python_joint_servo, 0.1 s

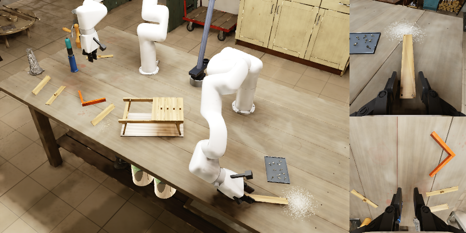R joints 20 -31 -42 143 -23 63 -101, 370 -480 200, 0 0 -100, 100 7 0, 24. L joints 10 60 -29 78 -30 68 124, 602 602 33, -37 74 -57, 89 45 0, 42. Camera 1419 793 1126, -63 -42 -65, -56 83 0
right.servo_j([0.354, -0.540, -0.729, 2.498, -0.399, 1.096, -1.755])
right.gripper.move(0.024)
left.servo_j([0.169, 1.044, -0.500, 1.360, -0.520, 1.185, 2.158])
left.gripper.move(0.042)

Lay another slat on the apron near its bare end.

left.servo_j([0.169, 1.047, -0.500, 1.360, -0.519, 1.183, 2.161])
